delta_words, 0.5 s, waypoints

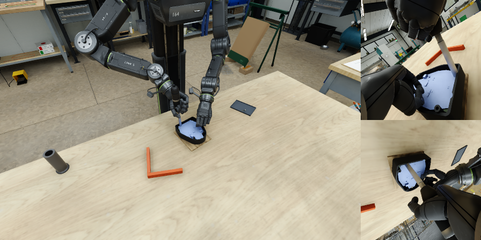R -2 473 512, 18 24 -95, 80 53 28, 0, tips 38 49 87, 17 32 61, 5 32 60, -9 36 50, -18 32 46. L 69 576 548, -19 93 -32, 12 35 93, 0, tips 11 -41 87, 16 -40 91, 5 -36 61, -8 -34 55, -18 -33 49. Base. Camera 617, -1 70 72, 100 1 0

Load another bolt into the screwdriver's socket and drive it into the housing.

R right 2 down 4 near 3 tipaway 2 tipleft 2t491513494i502504481m500505482r512488493l505496504 L right 0 tipaway 0t504502502i500500499m500500500r500500499l500500499 B500500500
